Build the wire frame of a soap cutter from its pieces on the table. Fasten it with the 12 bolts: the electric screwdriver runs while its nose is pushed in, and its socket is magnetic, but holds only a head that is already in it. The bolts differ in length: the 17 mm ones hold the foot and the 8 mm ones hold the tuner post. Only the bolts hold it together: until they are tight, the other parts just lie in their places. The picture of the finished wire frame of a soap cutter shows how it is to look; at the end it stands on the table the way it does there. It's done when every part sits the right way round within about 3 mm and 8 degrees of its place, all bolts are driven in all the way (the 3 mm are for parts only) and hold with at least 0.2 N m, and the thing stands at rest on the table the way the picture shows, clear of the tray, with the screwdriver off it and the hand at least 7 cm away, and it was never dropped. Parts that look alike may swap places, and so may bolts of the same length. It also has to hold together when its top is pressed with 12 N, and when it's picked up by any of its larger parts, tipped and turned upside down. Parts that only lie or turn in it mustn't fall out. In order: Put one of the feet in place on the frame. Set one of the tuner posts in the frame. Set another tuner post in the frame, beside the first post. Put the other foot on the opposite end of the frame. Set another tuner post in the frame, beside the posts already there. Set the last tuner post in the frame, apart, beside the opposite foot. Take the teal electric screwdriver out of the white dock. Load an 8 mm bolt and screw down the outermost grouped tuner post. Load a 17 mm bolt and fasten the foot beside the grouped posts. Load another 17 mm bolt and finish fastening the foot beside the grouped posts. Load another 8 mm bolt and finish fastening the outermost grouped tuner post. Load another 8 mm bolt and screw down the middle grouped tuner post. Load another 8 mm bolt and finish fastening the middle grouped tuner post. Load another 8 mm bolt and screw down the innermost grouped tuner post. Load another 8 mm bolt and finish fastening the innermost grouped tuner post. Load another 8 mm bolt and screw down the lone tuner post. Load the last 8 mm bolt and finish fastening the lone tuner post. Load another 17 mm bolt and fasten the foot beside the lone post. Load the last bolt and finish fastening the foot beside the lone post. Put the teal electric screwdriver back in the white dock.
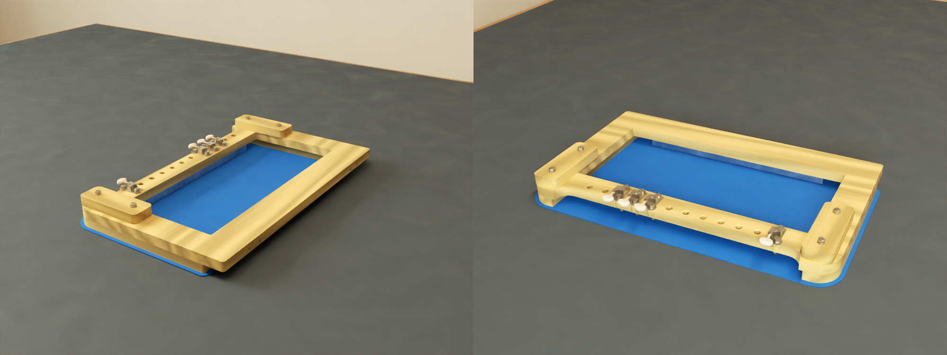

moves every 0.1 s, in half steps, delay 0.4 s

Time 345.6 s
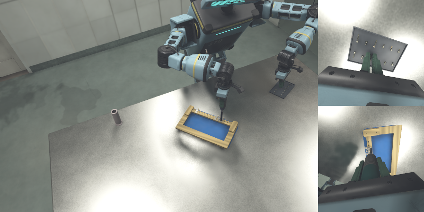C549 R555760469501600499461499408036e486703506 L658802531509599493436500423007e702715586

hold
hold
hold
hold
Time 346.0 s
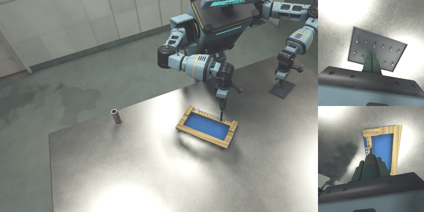C549 R555760468501600499461499408036e486704506 L658802531509599493436500423002e702715586

hold
hold
hold
hold
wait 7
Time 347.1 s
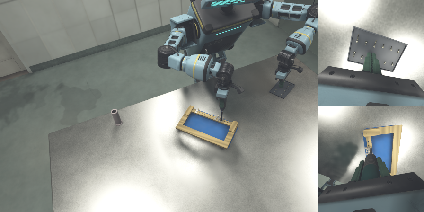C549 R555760468501600499461499408036e486704506 L658802531509599493436500423002e702715586

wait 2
R502500500 L500498502
R502502500 L500486500
L498470498
L489460495501498506500
R500500500 L474458489502494514500
L451462480501488526500e498490496
L425470469503482540500
L408478461504480550500
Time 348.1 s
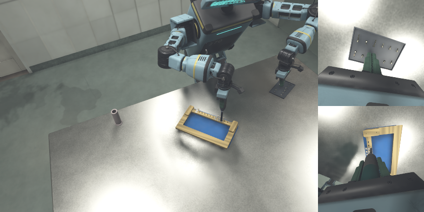C549 R555760468501600499461499408036e487704506 L657797531508599493436500423002e703713587

L400484460507478554500e489532477
L400486458509478555500
L402484456511478555500
L400484456513480557500e478550469
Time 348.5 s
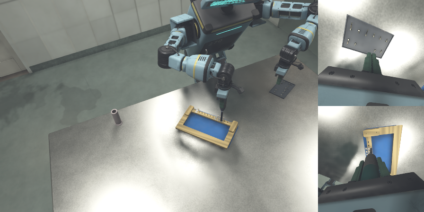C549 R555760468501600499461499408036e487704506 L648791527491599494444490418002e702713585

L394482457518480558500
L392480457520480558500
L396480459521484556500
L398478459523486555500
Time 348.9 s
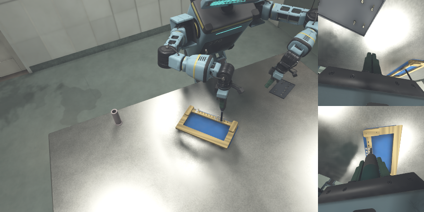C549 R555760468501600499461499408036e487703506 L626787518454589496464478409002e698721579

L398478457526488557500e439578464
L400482462523490552500
L408486472520492542500e430578477
L417492482514496528500
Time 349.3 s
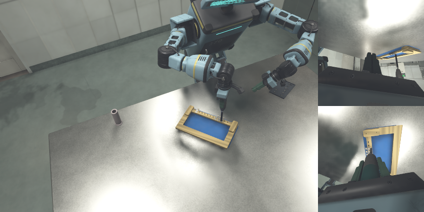C549 R555760468501600499461499408036e487704506 L601782508419559500488483402002e688739570

L428502491508498517500
L445506495505498509500
L464506499
L482504498
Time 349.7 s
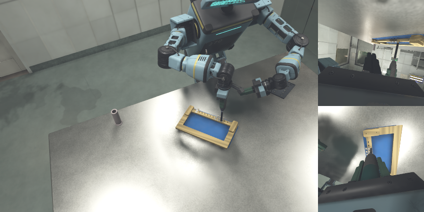C549 R555760468501600499461499408036e487704506 L581778501404528502498497400002e673754564

L492502501
hold
hold
hold
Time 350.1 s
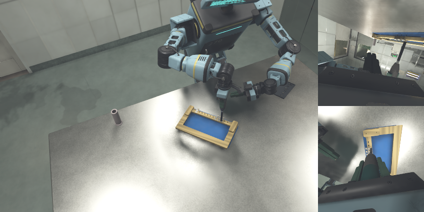C549 R555760468501600499461499408036e487704506 L571779500403522502499500400002e668757562

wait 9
R502502498
hold
R502500500
hold
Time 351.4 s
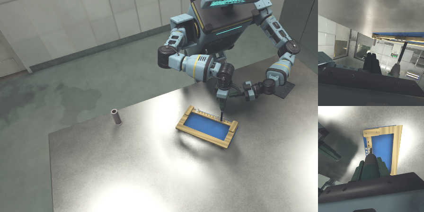C549 R555760468501600499461499408036e487704506 L570779500403522502499500400002e667757562

R500502502
hold
R501502504
R498502502
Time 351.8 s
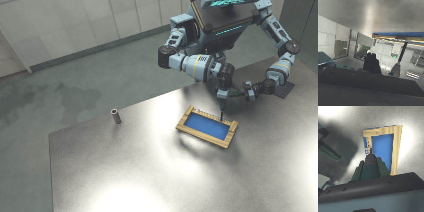C549 R555760468500600499461499408036e487704506 L570779500403522502499500400002e667757562

hold
hold
R498502500502500500500
R498500498
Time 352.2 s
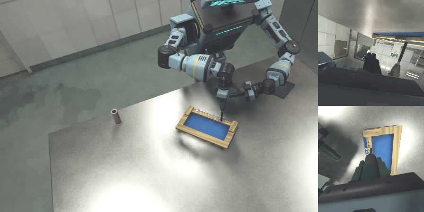C549 R555760469501600499461499408036e487704506 L570779500403522502499500400002e667757562

hold
R500500498
R502500498
hold
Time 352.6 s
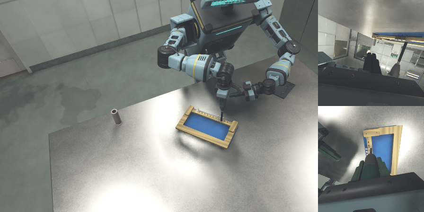C549 R555760469501600499461499408036e486704506 L570779500403522502499500400002e667757562

hold
R502500500
R502500502
hold
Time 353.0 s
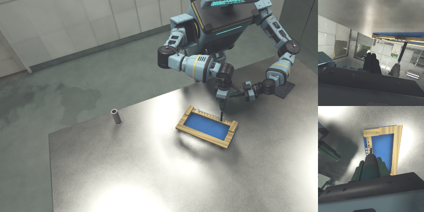C549 R555760468501600500461500408036e487704506 L570779500403522502499500400002e667757562

R502502502
R500502502
R500500500
R498500500
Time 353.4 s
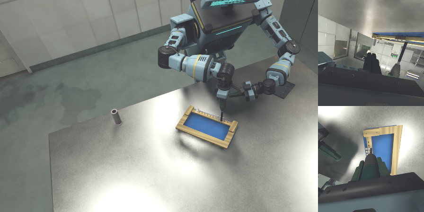C549 R555760468501600499461500408036e487704506 L570779500403522502499500400002e667757562

hold
hold
hold
hold
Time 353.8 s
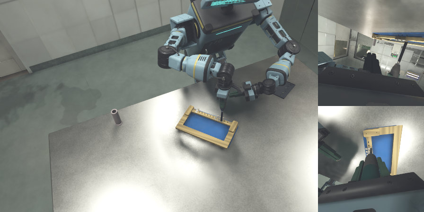C549 R555760468501600499461500408036e487704506 L570779500403522502499500400002e667757562

hold
hold
hold
hold
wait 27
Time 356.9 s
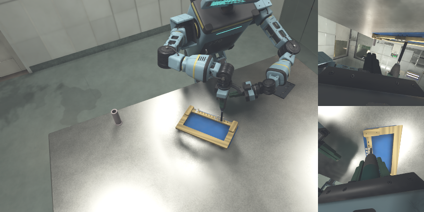C549 R555760468501600499461500408036e486704506 L570779500403522502499500400002e667757562

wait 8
R500504500
R500506500
R500508500
R500510500
hold
hold
hold
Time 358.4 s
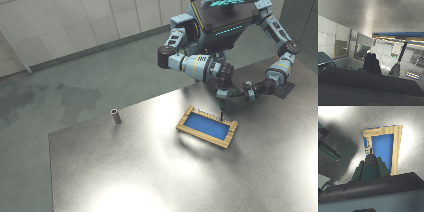C549 R555761468501600499461500408036e486704506 L570779500403522502499500400002e667757562

hold
hold
R500508500
hold
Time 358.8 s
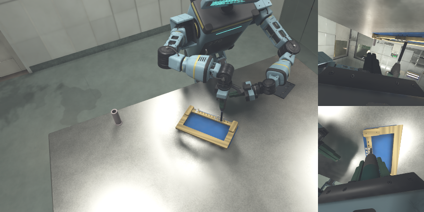C549 R555761468501600499461499408036e487704506 L570779500403522502499500400002e667757562

hold
hold
R500508500
hold
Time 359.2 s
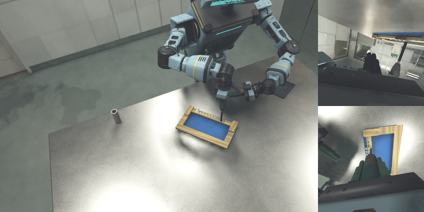C549 R555761469501600499461499408036e486704506 L570779500403522502499500400002e667757562

hold
hold
hold
hold
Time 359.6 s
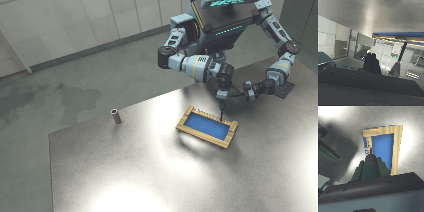C549 R555762469501600499461499408036e486704506 L570779500403522502499500400002e667757562

hold
R502508500
hold
hold
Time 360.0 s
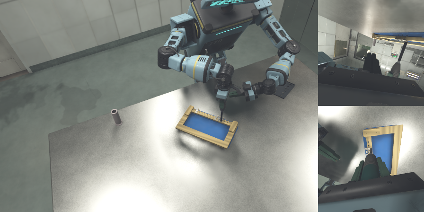C549 R555762469501600499461499408036e486704506 L570779500403522502499500400002e667757562

R500506498
hold
R500508500
R500508500
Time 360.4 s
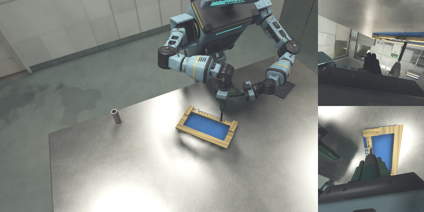C549 R555762469500600499461499408036e487705506 L570779500403523502499500400002e667757562

hold
hold
hold
hold
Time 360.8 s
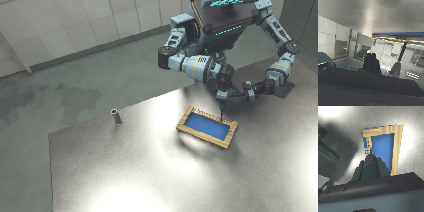C549 R555762468501600499461500408036e487705506 L570779500403522502499500400002e667757562

hold
hold
hold
hold
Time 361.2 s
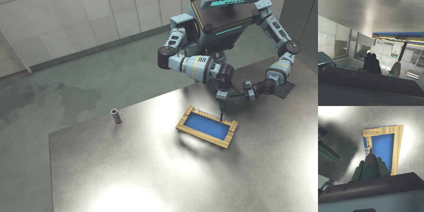C549 R555762468501600499461500408036e486705506 L570779500403522502499500400002e667757562

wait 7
R502502500500498500500
R502498500500496500500
R500494498500494500500
R498492498500494498500
R498488500
R500486500
hold
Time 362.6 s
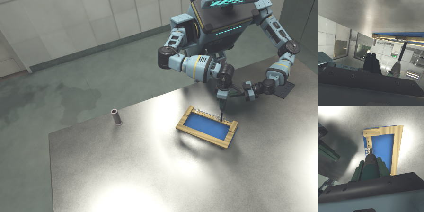C549 R555761468500600499463500407036e487704505 L570779500403522502499500400002e667757562

hold
hold
hold
R500496502
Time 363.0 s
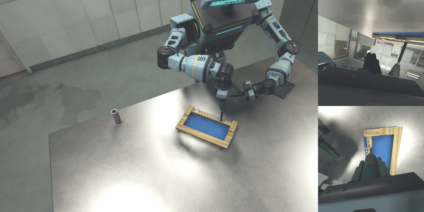C549 R555760468501600499464500407036e486704506 L570779500403523502498500400002e668757562

hold
hold
hold
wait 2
R500498500
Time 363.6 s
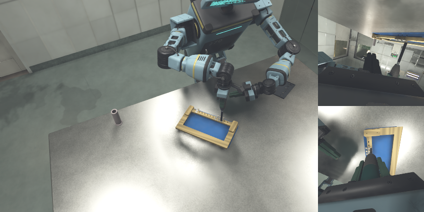C549 R555760468501600499464500407036e486704506 L570779500403522502499500400002e668757562

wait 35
R500492502500498500500
R501484504500496500500
R505472511498486500500
R509462523496472502500e501478506
R517452540494452503500
R523448555492436503500
R529442565489420505500e503468508
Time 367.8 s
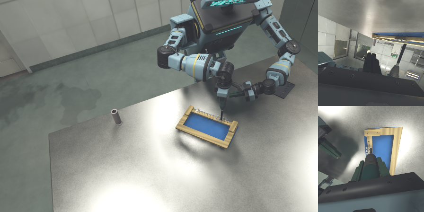C549 R555758469501600499467499406036e486704506 L570779500403522502499500400002e667757562

R531440571489410507500 L500500500
R534442574489410507500
R534448576489416509500e519468506
R532462573491432509500
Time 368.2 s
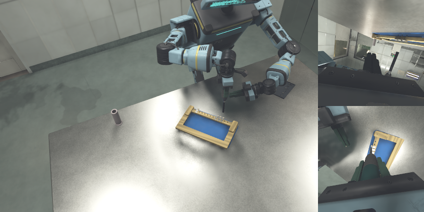C549 R560747480500600493514493401036e486697508 L570779500403523501499500400002e668757562

R527476565495452507500
R521494556499474504500
R518502548498488502500
R515506534
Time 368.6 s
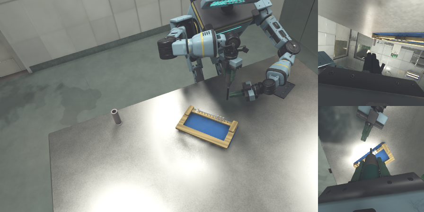C549 R566736494500599485565489425036e489692508 L570779500403522502498500400002e667757562

R509504519e508492503
R505500509
R503498506
R502498504
